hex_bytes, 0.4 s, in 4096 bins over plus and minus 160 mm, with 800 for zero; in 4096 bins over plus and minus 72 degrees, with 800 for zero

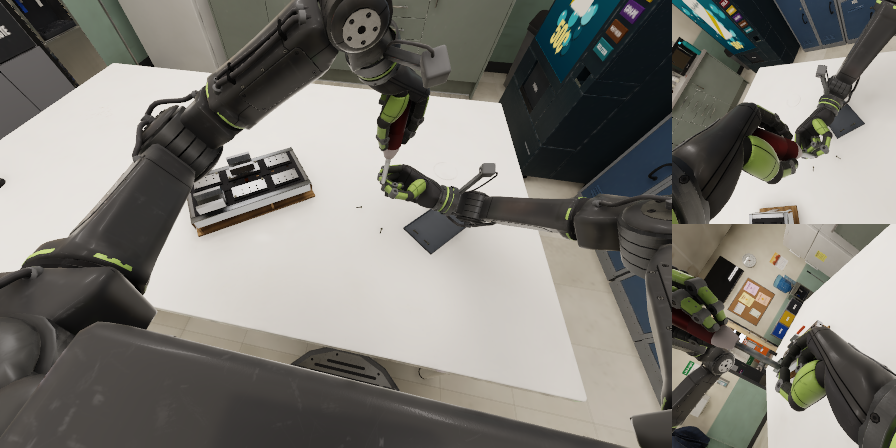R 93 403 372, -90 -18 -40, -40 -2 92, 0, tips 18 41 105, 19 54 107, 7 45 63, -10 43 56, -22 42 51. L 103 284 375, -4 100 0, -79 -3 -61, 26, tips 15 -22 124, 23 -63 125, 6 -64 126, -10 -43 56, -22 -42 51. Base. Head 12 56. Camera 558, 0 83 56, 100 0 0

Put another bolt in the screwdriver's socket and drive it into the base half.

80A7F27F1800800800FFF800800800800800800800800800800800800800800800800800800800800800E04800800800800800800800800800800800800800800800800800800800800
